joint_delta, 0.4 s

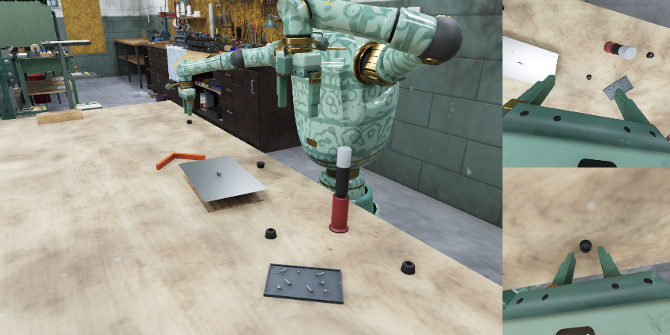R joints 54 81 -51 45 120 -95 -10, 362 -745 818, 1 0 -100, 1 -100 0, 42. L joints 134 63 -101 107 154 -127 90, 461 328 1059, 0 0 -100, 0 100 0, 110. Torso joints 239. Base. Camera 959 1029 1251, -44 -82 -37, -88 48 -2

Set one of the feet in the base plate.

R474487495487499538478500
